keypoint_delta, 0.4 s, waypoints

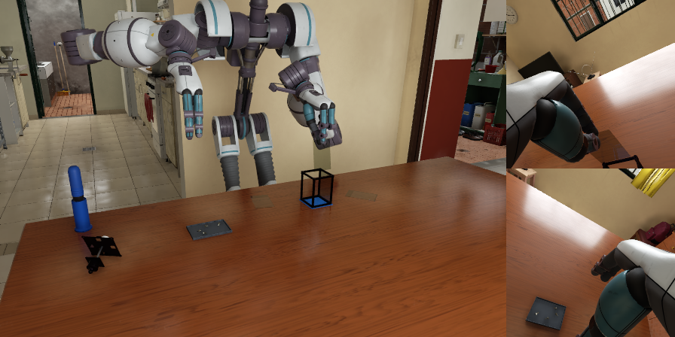R -164 228 1013, 0 100 0, 23 0 -97, 119, tips 21 -13 152, 30 130 154, 6 130 155. L 216 299 1145, 13 95 -29, -58 30 75, 0, tips 22 -48 153, 25 -63 155, 9 -56 78. Base. Camera 522, 0 33 94, 100 0 0

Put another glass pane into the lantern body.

R500500500t500500500i500500500m500500500 L501571500498501500503498494t503489496i502513495m500500500 B500500500
